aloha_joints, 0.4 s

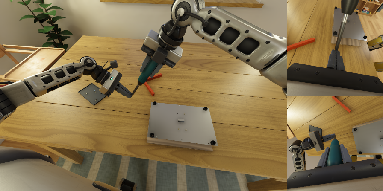R joints 82 5 -74 79 -92 80 69, 450 116 254, -3 42 -91, 4 -91 -42, 31. L joints 34 55 -47 88 -67 65 -79, 442 199 101, 5 -79 -62, -100 -6 0, 1. Torso joints 425. Base. Head 18 50. Camera 114 24 533, 61 20 -77, 31 -95 0
[0.596, 0.961, -0.815, 1.538, -1.174, 1.135, -1.381, 0.01, 1.423, 0.092, -1.286, 1.382, -1.606, 1.401, 1.204, 0.28, 0.425, 0.000, 0.000, 0.000, 0.312, 0.873]

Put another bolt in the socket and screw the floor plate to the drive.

[0.595, 0.962, -0.815, 1.539, -1.174, 1.134, -1.382, 0.00, 1.419, 0.103, -1.285, 1.405, -1.616, 1.396, 1.564, 0.19, 0.425, 0.000, 0.000, 0.000, 0.311, 0.872]
